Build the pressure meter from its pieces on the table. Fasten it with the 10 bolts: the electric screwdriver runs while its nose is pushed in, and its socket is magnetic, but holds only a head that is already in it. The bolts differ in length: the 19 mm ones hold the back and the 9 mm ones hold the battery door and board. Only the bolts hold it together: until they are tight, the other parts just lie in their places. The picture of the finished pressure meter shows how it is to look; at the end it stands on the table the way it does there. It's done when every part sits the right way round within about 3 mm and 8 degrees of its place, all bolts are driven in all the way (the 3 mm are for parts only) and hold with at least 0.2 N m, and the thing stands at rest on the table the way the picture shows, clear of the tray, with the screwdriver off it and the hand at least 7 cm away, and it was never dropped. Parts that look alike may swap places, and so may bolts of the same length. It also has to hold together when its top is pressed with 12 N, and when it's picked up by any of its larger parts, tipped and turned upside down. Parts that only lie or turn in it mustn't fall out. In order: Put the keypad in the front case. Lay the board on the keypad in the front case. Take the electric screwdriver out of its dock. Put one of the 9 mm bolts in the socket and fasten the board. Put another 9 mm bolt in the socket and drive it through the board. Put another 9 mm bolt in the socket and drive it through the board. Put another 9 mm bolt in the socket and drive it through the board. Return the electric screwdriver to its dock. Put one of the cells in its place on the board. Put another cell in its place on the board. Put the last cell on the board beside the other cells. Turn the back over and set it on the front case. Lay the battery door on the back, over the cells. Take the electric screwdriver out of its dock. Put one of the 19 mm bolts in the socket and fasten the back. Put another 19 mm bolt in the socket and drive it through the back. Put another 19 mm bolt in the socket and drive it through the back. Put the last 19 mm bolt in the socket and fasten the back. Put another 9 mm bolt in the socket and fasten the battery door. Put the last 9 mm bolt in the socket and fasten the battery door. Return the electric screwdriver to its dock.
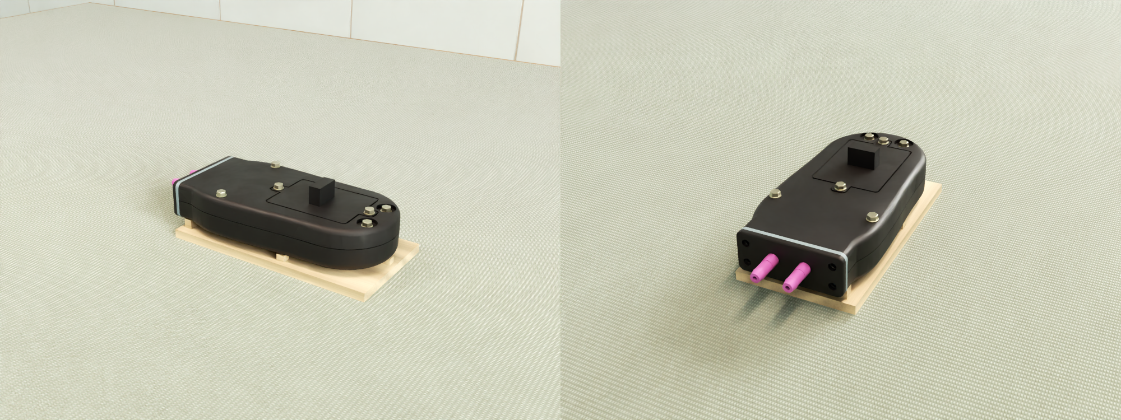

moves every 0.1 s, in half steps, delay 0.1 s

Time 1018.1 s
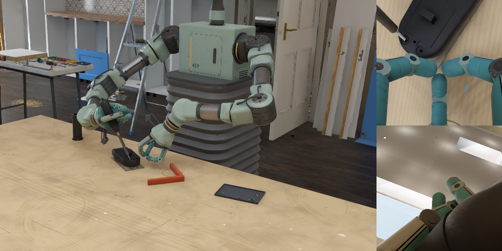C517 R445619663563472428567473569024t500527635i512512655m486507655e412619774 L463665681442580513504487599007t500512633i510494633m490494633e564607651

Rt502508493
Rt502508493i500497500
Rt502508493m499497500
Rt502508493
Rt502508493i500498500
Rt502508493i500498500m501496499
Rt502508493i501498500
Rt502508493
Rt502508493m501496500
Rt502508493i499497499
Rt502508493i498496499m500496500
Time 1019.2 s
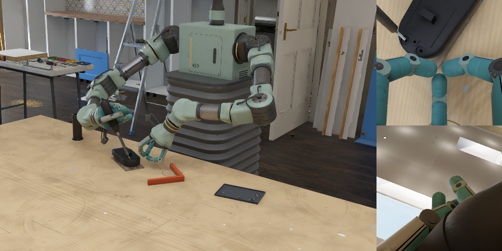C517 R445619663563472428567473569026t500527635i515514656m486507655e412619774 L463665681442580513504487599007t500512633i510494633m490494633e564607651

Rt502508493i497495499m498497500
Rt502508493i497495499
Rt502508493
Rt502508493
Rt502508493
Rt502508493
Rt502508493
Rt502508493i500497499
Rt502508493
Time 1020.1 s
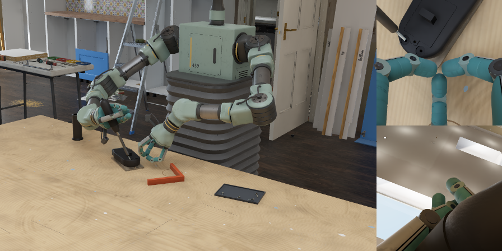C517 R445619663563472428567473569025t500527635i511512655m484508656e412619774 L463665681442580513505487599007t500512633i510494633m490494633e564607651

Rt502508493
Rt502508493i499496499
Rt502508493
Rt502508493m501496499
Rt502508493
Rt502508493i500497500
Rt502508493
Rt502508493
Rt502508493i500497501
Rt502508493i501497501
Rt502508493i503499501
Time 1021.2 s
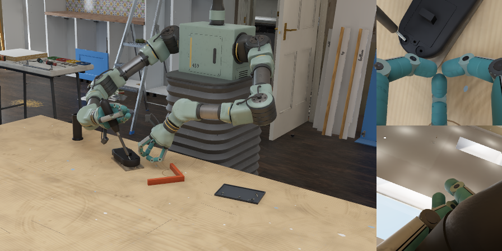C517 R445619663563472428567473569024t500527635i512512655m486508655e412619774 L463665681442580513504487599007t500512633i510494633m490494633e564607651

Rt502508493
Rt502508493
Rt502508493i501497500
Rt502508493i500496500m499497500
Rt502508493i502497500
Rt502508493
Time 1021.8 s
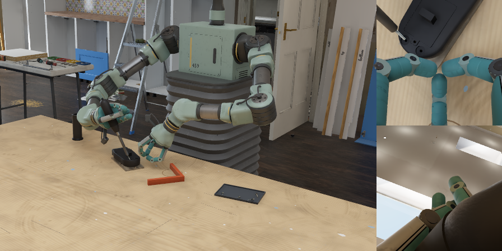C517 R445619663563472428567473569027t500527635i515514656m485508655e412619774 L463665681442580513504487599007t500512633i510494633m490494633e564607651

Rt502508493
Rt502508493i501497500
Rt502508493i500497499m500496500
Rt502508493
Rt502508493i498496499
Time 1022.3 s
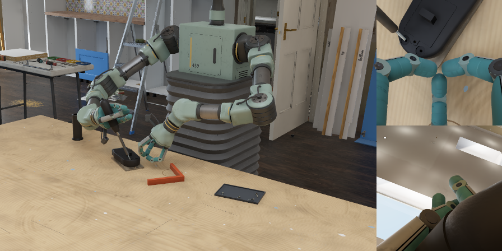C517 R445619663563472428567473569028t500527635i514513655m483509656e412619774 L463665681442580513505487599007t500512633i510494633m490494633e564607651

Rt502508493i498496499
Rt502508493
Rt502508493i498496499
Rt502508493i498496499
Rt502508493i500497500m502495499
Rt502508493
Rt502508493
Rt502508493i499497499
Rt502508493i500497500
Rt502508493i500497500m501496499
Rt502508493i499497500
Rt502508493i500497500
Rt502508493m500496499
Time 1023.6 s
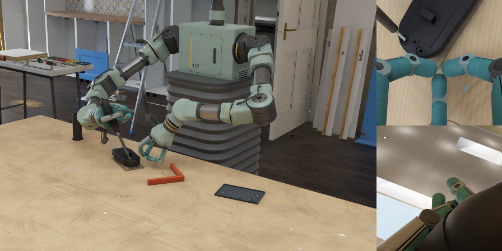C517 R445619663563472428567473569025t500527635i512512655m485508655e412619774 L463665681442580513504487599007t500512633i510494633m490494633e564607651

Rt502508493i501498500
Rt502508493
Rt502508493
Rt502508493m500496499
Rt502508493
Rt502508493m499497500
Rt502508493
Rt502508493
Rt502508493m501496500
Rt502508493m501496500
Rt502508493m500497500
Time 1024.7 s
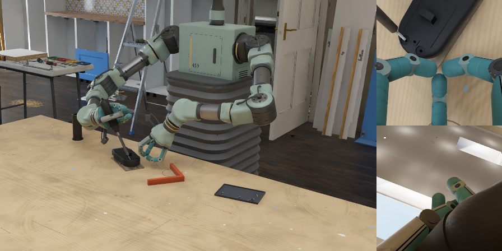C517 R445619663563472428567473569025t500527635i513512655m485508656e412619774 L463665681442580513504487599007t500512633i510494633m490494633e564607651

Rt502508493
Rt502508493
Rt502508493
Rt502508493m501496499
R502496500502500500500t502508493
R502496500504500499500t502508493m500496499
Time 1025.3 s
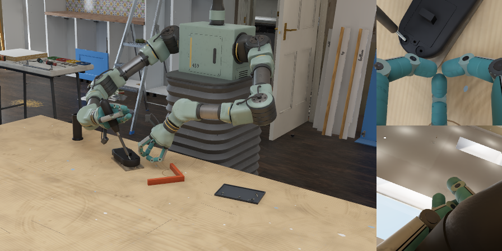C517 R445619663563472428567473569025t500527635i513512655m485508655e412619774 L463665681442580513504487599007t500512633i510494633m490494633e564607651

R504496497t502508493
R504496497504500499500t502508493
Rt502508493
R502498500t502508493m500496500
